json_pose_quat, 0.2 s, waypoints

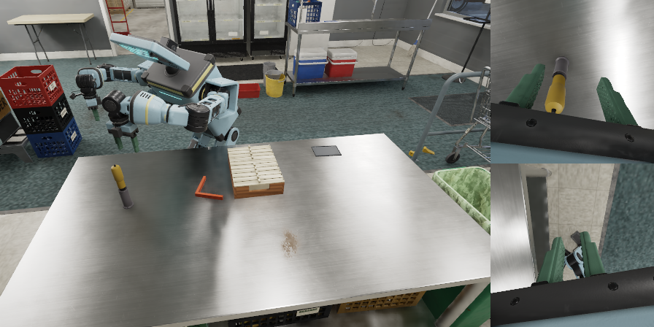R 409 -370 938, 1 -1 -100, -49 -87 1, 22. L 554 156 1020, -1 0 -100, -33 94 0, 69. Base. Camera 1065 1147 1681, -64 -48 -60, -60 80 0
{"right": {"position": [0.409, -0.370, 0.938], "rotation": [0.005, 0.968, -0.252, 0.006], "gripper": 0.022}, "left": {"position": [0.554, 0.156, 1.020], "rotation": [0.003, 0.170, -0.985, -0.001], "gripper": 0.069}, "base": [0.000, 0.000, 0.000]}

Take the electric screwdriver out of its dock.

{"right": {"position": [0.409, -0.369, 0.939], "rotation": [0.004, 0.968, -0.252, 0.007]}, "left": {"position": [0.599, 0.161, 1.023], "rotation": [0.000, 0.136, -0.991, 0.000]}}
